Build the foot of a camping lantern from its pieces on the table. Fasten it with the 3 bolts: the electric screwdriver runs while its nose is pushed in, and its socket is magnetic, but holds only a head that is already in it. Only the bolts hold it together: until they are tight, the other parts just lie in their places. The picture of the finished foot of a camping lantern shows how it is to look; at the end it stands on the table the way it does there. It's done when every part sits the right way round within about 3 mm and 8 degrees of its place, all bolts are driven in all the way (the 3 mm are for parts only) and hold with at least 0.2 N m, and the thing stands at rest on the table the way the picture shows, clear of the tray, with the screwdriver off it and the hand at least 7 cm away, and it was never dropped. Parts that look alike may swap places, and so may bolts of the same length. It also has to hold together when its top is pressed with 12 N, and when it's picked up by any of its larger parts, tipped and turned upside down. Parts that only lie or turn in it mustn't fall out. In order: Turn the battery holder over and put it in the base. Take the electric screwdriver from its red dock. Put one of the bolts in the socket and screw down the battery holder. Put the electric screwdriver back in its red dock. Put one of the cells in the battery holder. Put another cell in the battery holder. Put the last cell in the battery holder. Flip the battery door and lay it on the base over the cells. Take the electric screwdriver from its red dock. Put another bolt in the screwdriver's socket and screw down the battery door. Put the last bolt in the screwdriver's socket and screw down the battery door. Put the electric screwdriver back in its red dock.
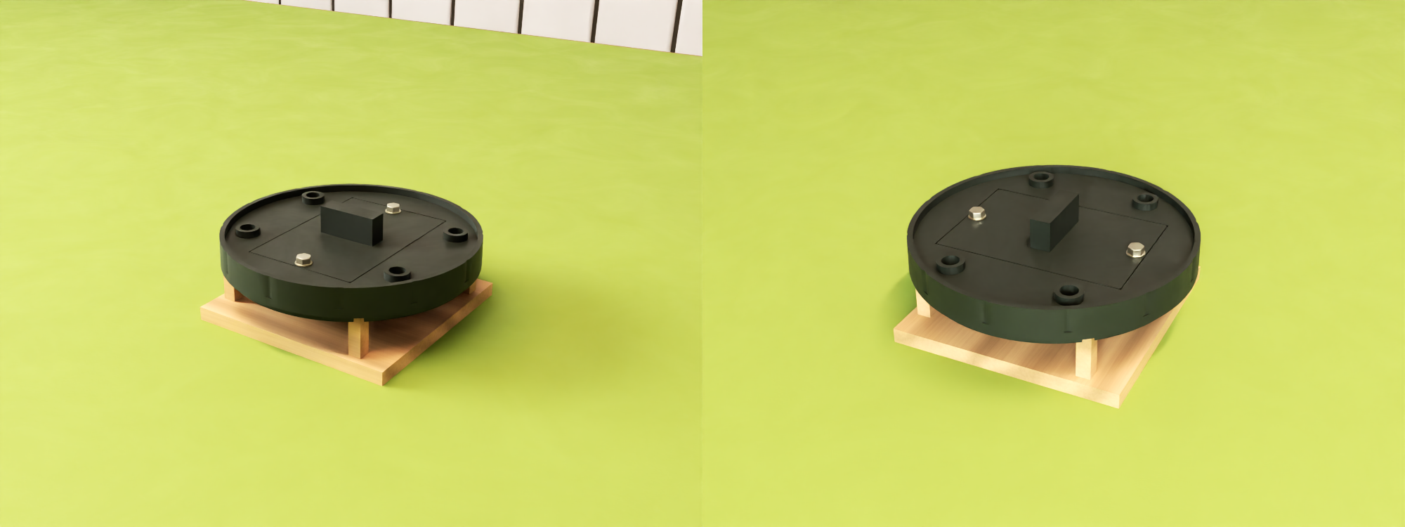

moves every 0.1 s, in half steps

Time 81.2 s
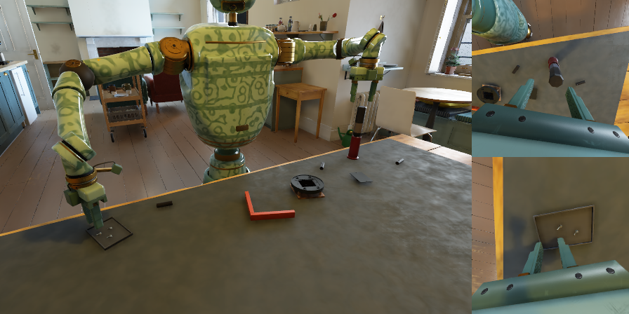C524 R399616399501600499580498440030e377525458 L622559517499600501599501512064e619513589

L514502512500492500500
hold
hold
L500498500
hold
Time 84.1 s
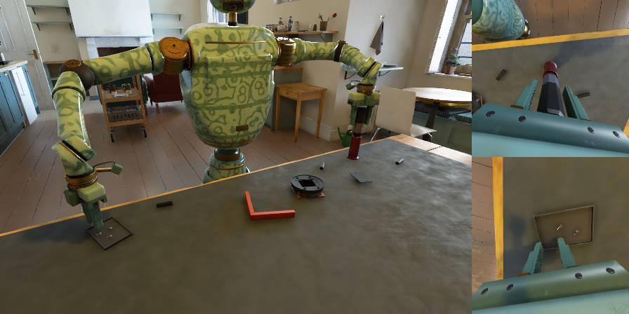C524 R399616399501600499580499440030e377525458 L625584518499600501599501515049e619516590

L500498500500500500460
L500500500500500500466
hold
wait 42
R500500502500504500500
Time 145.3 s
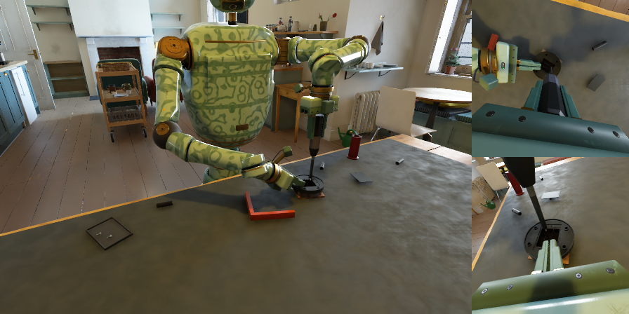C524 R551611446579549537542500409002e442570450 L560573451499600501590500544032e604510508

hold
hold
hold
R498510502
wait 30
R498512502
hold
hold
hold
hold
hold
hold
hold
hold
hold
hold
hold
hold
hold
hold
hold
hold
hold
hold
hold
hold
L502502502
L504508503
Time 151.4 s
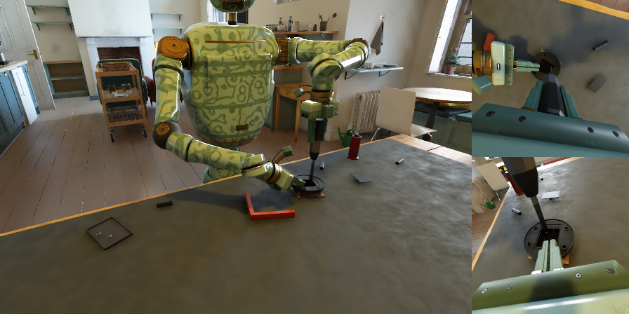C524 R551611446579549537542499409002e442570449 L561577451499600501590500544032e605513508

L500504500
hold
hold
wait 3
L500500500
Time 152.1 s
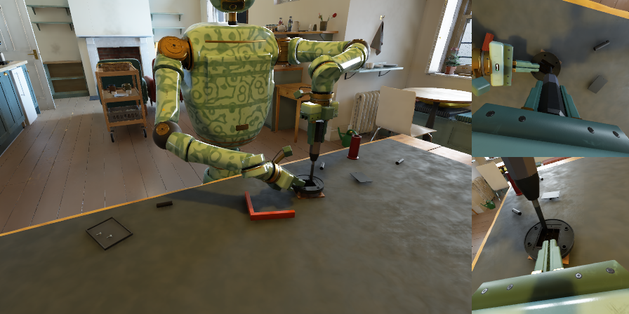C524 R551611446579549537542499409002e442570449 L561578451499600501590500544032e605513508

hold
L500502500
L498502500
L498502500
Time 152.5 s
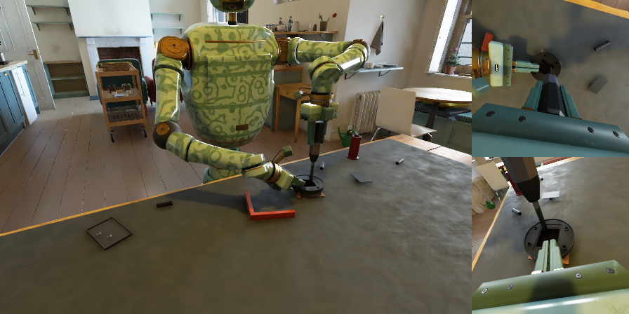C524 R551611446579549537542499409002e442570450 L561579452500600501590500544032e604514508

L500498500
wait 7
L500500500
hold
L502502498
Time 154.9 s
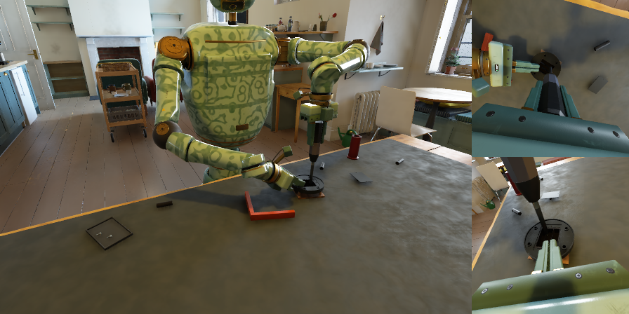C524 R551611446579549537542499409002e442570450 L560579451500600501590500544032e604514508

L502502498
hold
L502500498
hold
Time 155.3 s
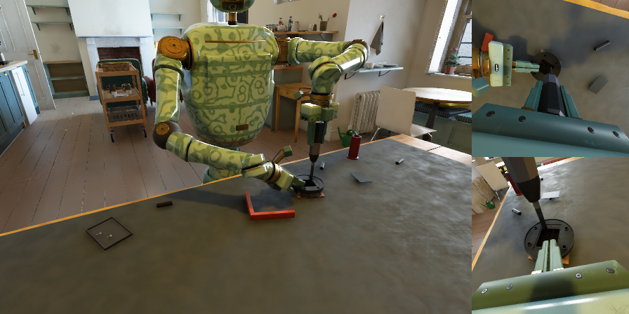C524 R551611446579549536542499409002e442570450 L561579451499600501590500544032e604514508

L500502500
L500500502
hold
hold
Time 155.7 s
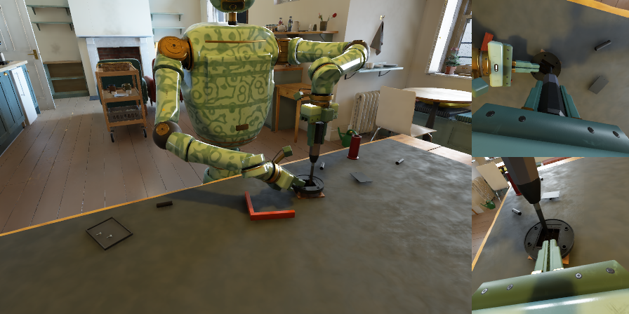C524 R551611446579549537542499409002e442570449 L561579451499600501590501544032e605514508

hold
Le495468495
hold
L500498500
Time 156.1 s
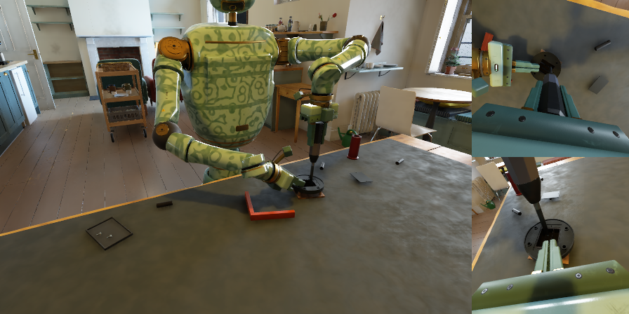C524 R551611446579549537542499409002e442570449 L561579451499600501590500544032e604510508

L500500500
L500502500
L502502500
L502502498
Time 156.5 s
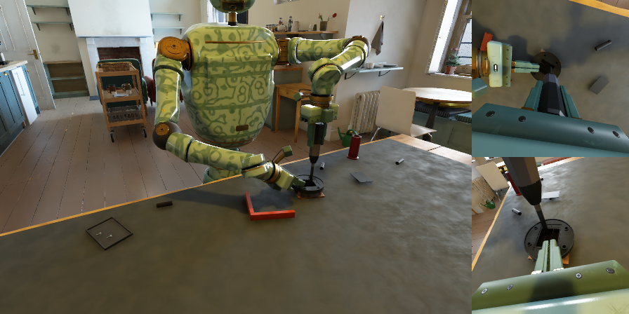C524 R551611446579549537542499409002e442570449 L561580451499600501590501544032e604511507

L504502498
L504504500
hold
L502502502
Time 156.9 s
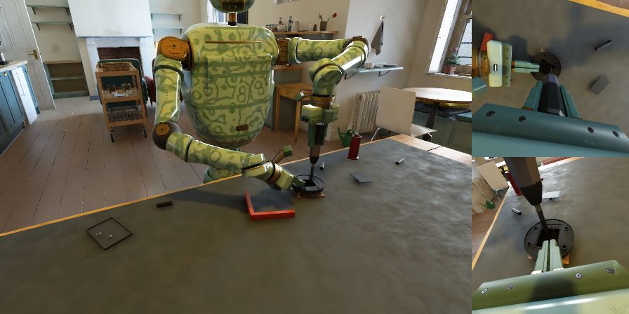C524 R551611446579549536542499409002e442570449 L561580451498600501590501544032e604511508

L502500502
L502502504
L500502504
hold
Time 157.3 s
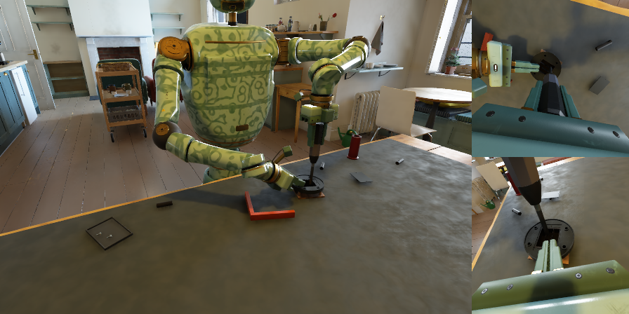C524 R551611446579549536542499409002e442570449 L561580452499600500590501544032e605511508

L498502502
hold
L498500500
hold
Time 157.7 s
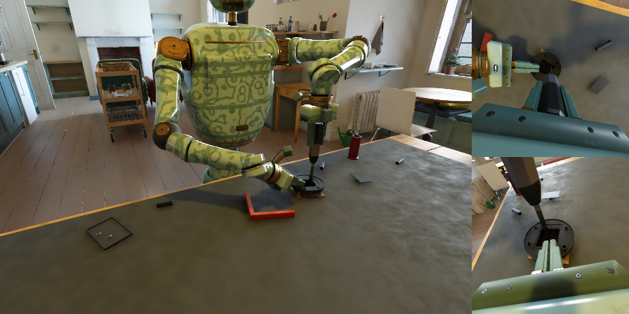C524 R551611446579549537542499409002e442570449 L561580452499600500590501544032e604511508

L498502498
hold
L500500498
L500500498
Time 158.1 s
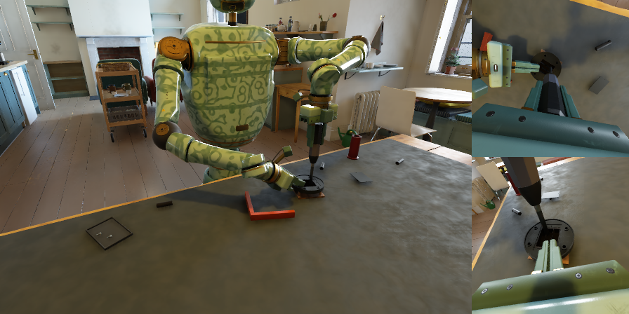C524 R551611446579549537542499409002e442570449 L560580451500600501590500544032e604511507

L502502498
L502500498
L504500498
hold
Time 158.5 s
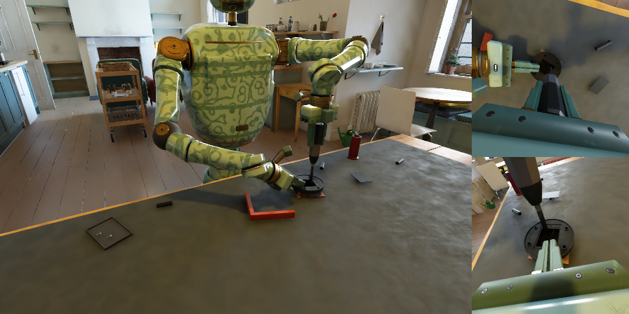C524 R551611446579549537542499409002e442570449 L561580451499600501590500544032e604511507

L504502500
L502500502
L500500502
hold
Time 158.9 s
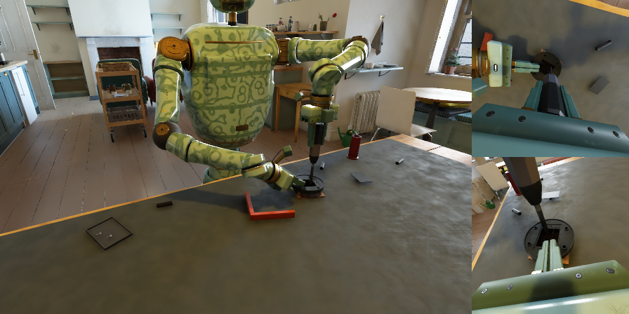C524 R551611446579549537542499409002e442570449 L561580451499600501590501544032e604511508

hold
hold
hold
Le494480497
L500502500
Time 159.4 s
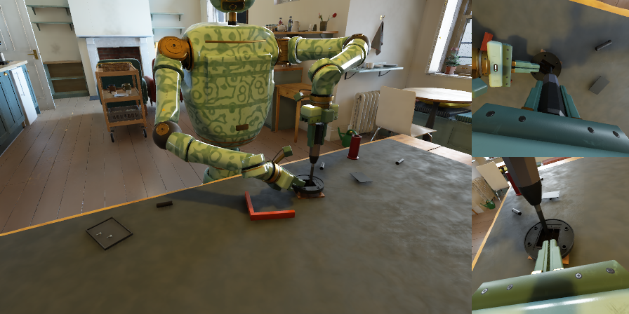C524 R551611446579549537542499409002e442570449 L561580451499600501590501544032e604509507

L500506500
L500510500
L502510500
hold
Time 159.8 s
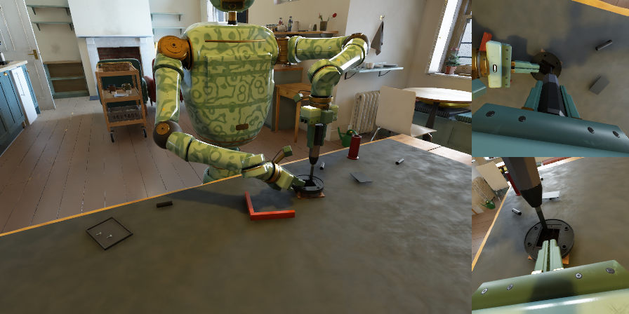C524 R551611446579549536542499409002e442569450 L561581451499600501590500544032e603509507

hold
L502508500
hold
hold
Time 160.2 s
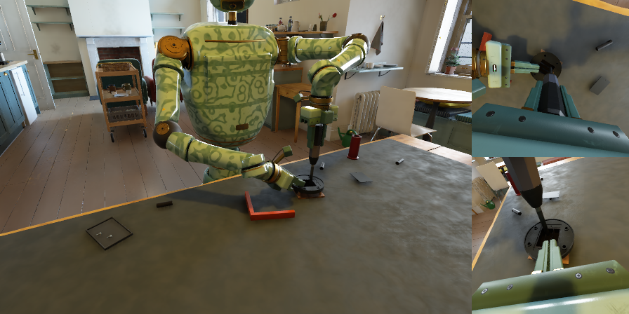C524 R551611446579549536542499409002e442569450 L561581451499600501590500544032e603509507

hold
hold
L500508500
hold
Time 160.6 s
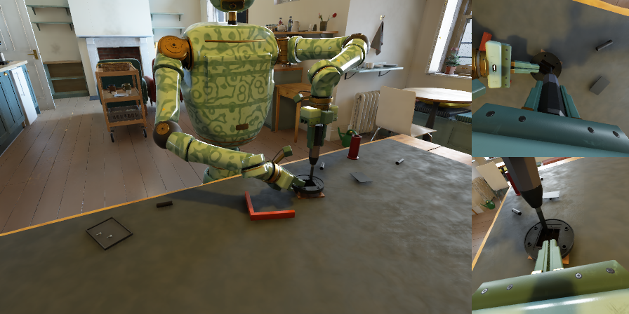C524 R551611446579549536542499409002e442569450 L561581451499600501590500544032e603509507

hold
hold
L502508502
hold
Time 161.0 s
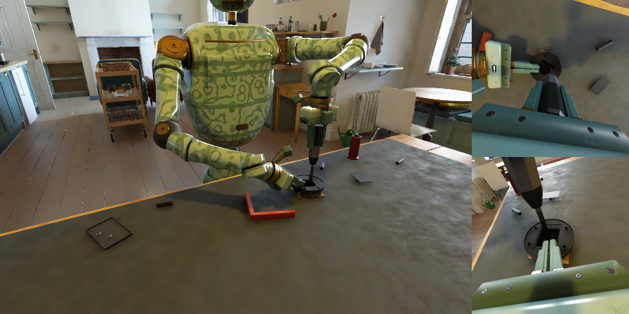C524 R551611446579549536542499409002e442569450 L561581451499600500590500544032e603509507

hold
hold
hold
L502508500
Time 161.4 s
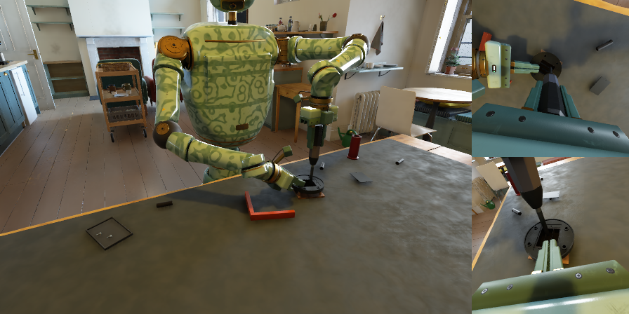C524 R551611446579549536542499409002e442569450 L561581451499600500590501544032e603509507

hold
hold
hold
L500508500
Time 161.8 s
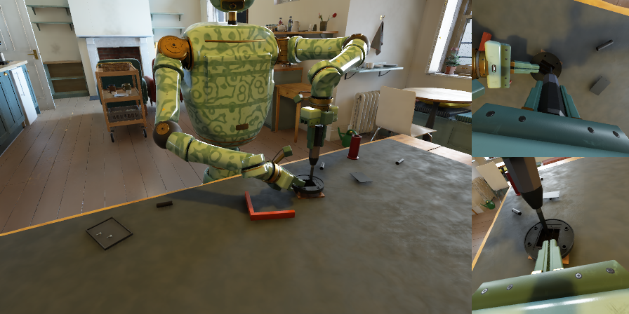C524 R551611446579549536542499409002e442569450 L561581451499600501590501544032e603509507

hold
hold
L502508500
hold
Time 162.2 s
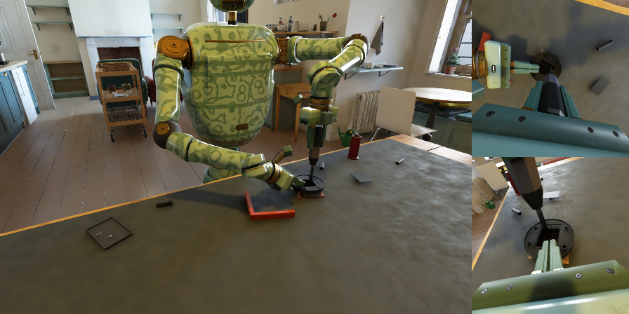C524 R551611446579549536542499409002e442569450 L561582451499600501590500544032e603509507

hold
hold
hold
hold
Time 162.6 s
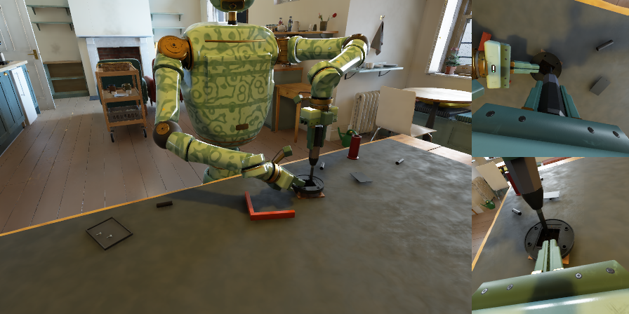C524 R551611446579549536542499409002e442569450 L561582451499600501590500544032e603509507

Le500496498
hold
hold
hold
L502508502
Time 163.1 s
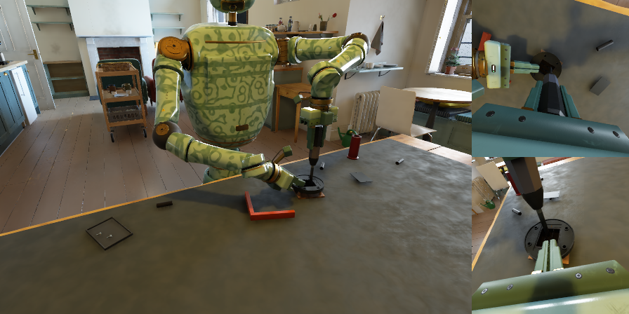C524 R551611446579549536542499409002e442570449 L561582451499600501590500544032e603508507

hold
hold
hold
hold
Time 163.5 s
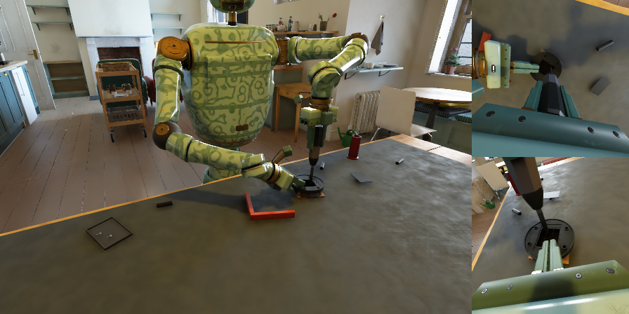C524 R551611446579549536542499409002e442570449 L561582451499600500590501544032e603508507

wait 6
L500506500
L500502500
L500498500
L500494502
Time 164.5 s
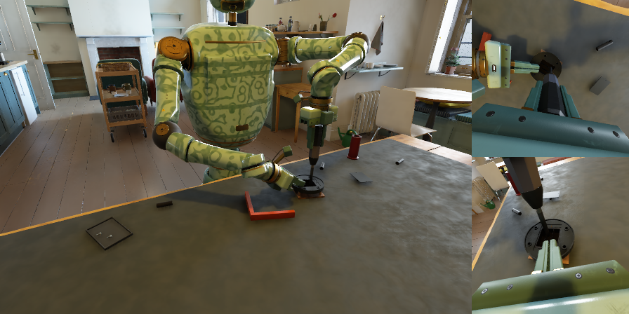C524 R551611446579549537542499409002e442570449 L561581451499600501590500544032e603508507

L500486502
L502478502
L502462500
R498510500 L500454500
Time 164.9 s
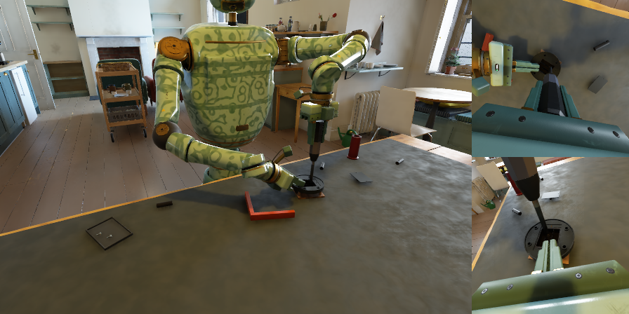C524 R551611446579549537542499409002e442570449 L561577451499600501590500544032e603505507

L498458500
R498512500 L500468500
L500482500
hold
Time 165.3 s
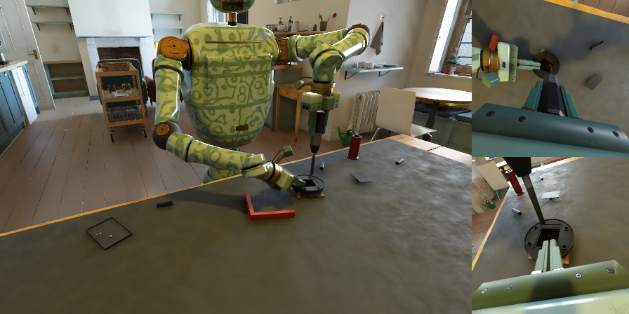C524 R551611446579549537542499409002e442570449 L561570452499600501590500544032e603501508

L500496500
hold
hold
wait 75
R498510502 L502494500
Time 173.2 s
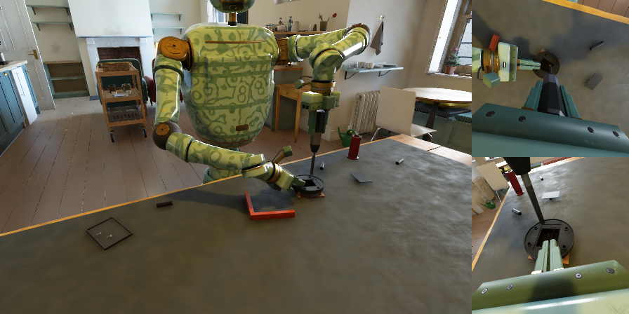C524 R551611446579549537542499409002e442570449 L561570452499600501590500544032e603501508

R498508502 L504490503
R498504502 L512484513
R496500500 L521482524
R492494501496498502500 L535478538
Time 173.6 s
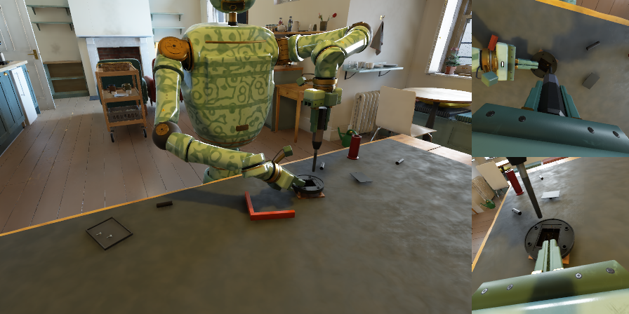C524 R551611446579549537542500409002e441570449 L563568454499600500590500544032e606499511

R484486500492496503540 L549476550
R471478497486494504540 L560478561
R453478496481490506540 L567482568
R432480490473484509540 L567484570
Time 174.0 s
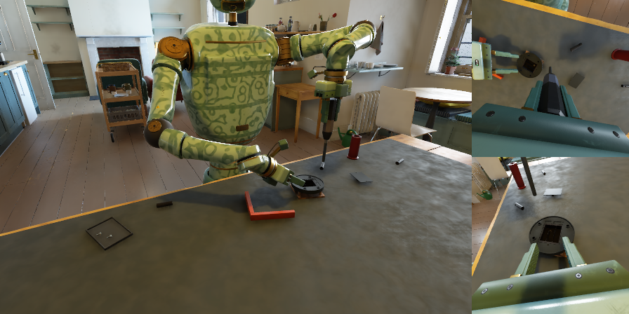C524 R545608445576555535546492412048e435566446 L575564466499600500590501544032e615498526

R413486484467478510532 L567482572
R397496484463474513500 L568484574
R391500485464474515500 L570484574
R391500485464472515500 L570482576
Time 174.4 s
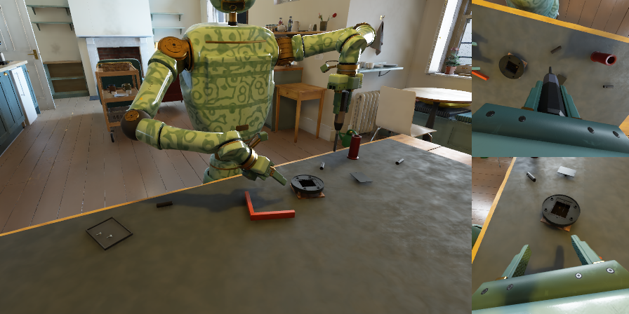C524 R525606442564570530562475425080e420557442 L590560482499600500590501544032e622499547

R391500485466468516500 L570482576
R387502486468466518500 L570484574
R385504484468466518500 L569486572
R385502482468464518500 L569488570
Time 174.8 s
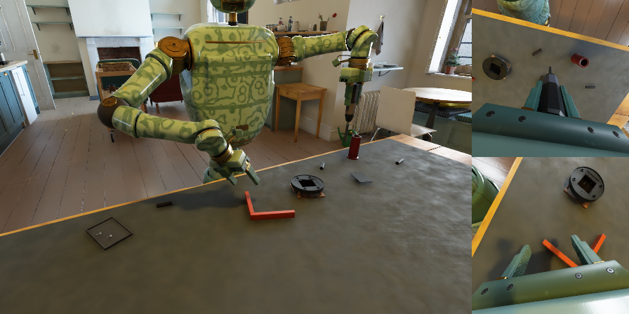C524 R501606438549584524580468449080e405548443 L605557497499600500590501544032e624504568

R387500480470464518500 L569490568
R384502478472464520500 L567492568
R385502480474464521500 L560496565
R385500482476462521500 L549498554
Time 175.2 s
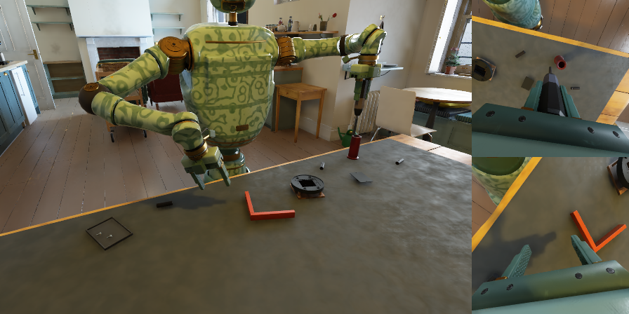C524 R477607434532594515594472479080e392539447 L619556512499600500590501544032e621510584

R389500481478462521500 L535498542
R397508480481464523500 L524498527
R407518483483466522500 L514498516
R419526484484468520500
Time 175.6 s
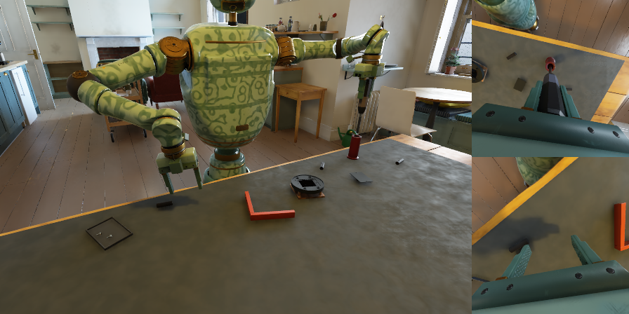C524 R455608430514599506599485508080e384532452 L625556518499600501590500544032e619513590

R432528486488472518500
R446528490492478515500
R463522492493486511500
R475516495495490507500
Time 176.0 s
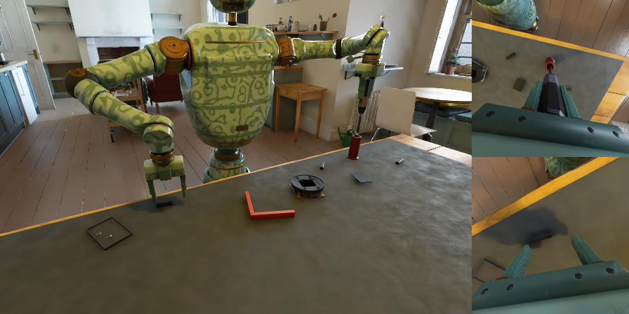C524 R443614428503600501597497526080e381531454 L625556518499600501590500544032e619513590

R486510498497494504500
R494504501
R498500500
hold
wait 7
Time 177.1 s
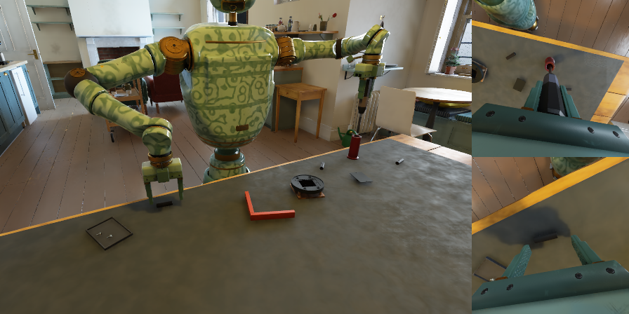C524 R441615427501600499596499528080e381531455 L625556518499600501590500544032e619513590

L500504500
L498512500
L498526500
L500540500
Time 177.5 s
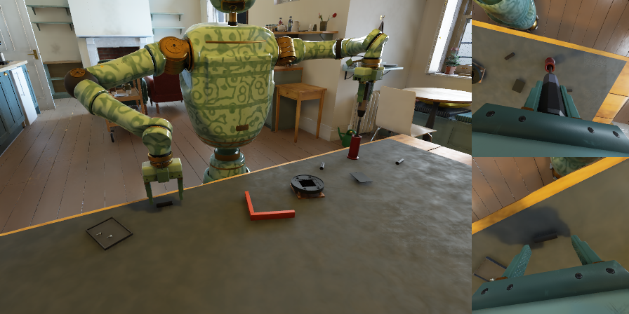C524 R441615427501600499596499528080e381531455 L625561518499600501590500544032e619513590

L498552500
L496558500
L498558502
L498554502
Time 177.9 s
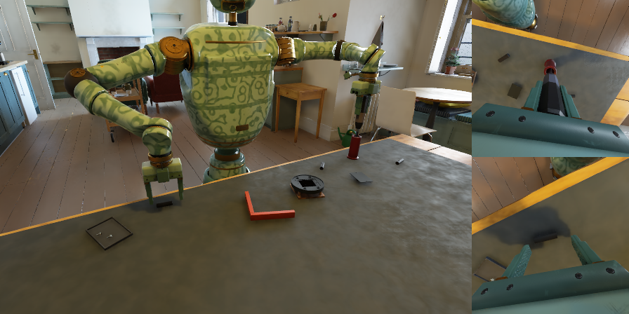C524 R441615427501600499596499528080e381531455 L625572518499600501590500544032e619515591

L498544500
L500528500
L500512500
L498502500
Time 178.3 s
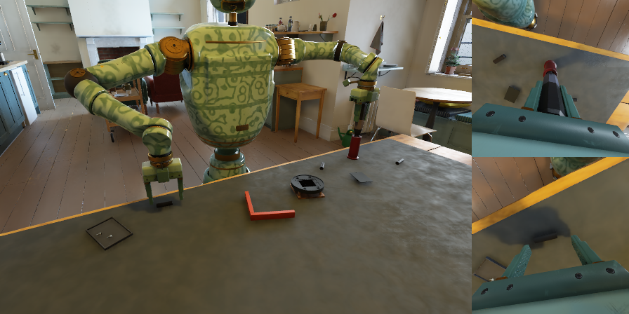C524 R441615427501600499596499528080e381531455 L625580518499600501590500544032e619515590

hold
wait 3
L500500500
L502504500
L500508502
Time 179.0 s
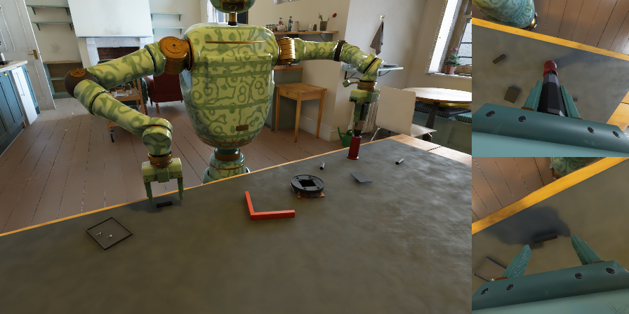C524 R441615427501600499596499528080e381531455 L625581518499600501590500544032e619515590

L498508502
L498508502
L500508500
L500508500
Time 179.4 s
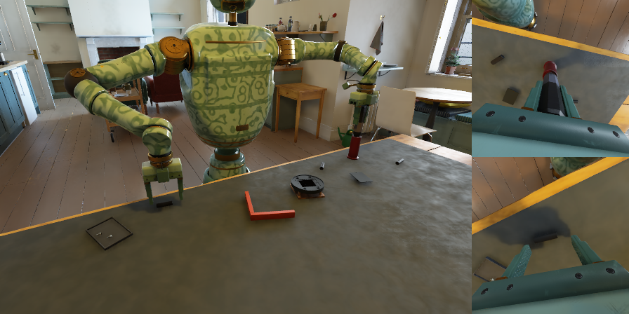C524 R441615427501600499596499528080e381531455 L625583518499600501590500544032e619515590

L500508500
L500496500
hold
hold
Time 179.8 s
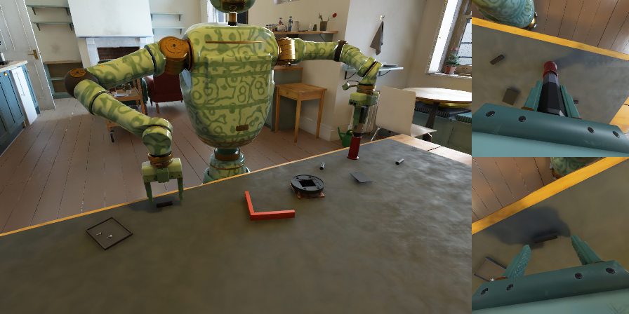C524 R441615427501600499596499528080e381531455 L625584518499600501590501544032e619515589

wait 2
L500498502
hold
L500500502500500500524
hold
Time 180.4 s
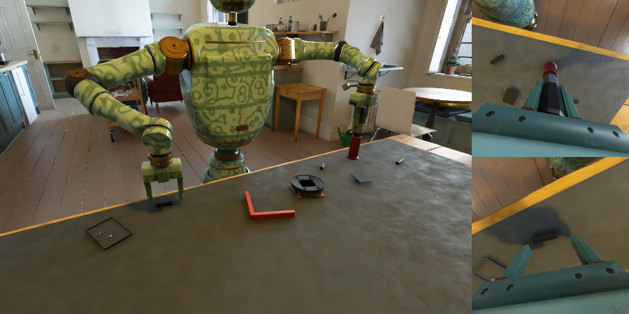C524 R441615427501600499596499528080e381531455 L625584518499600501590501544044e619515590

hold
hold
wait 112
R500500500500500500480
R496500500500498500500
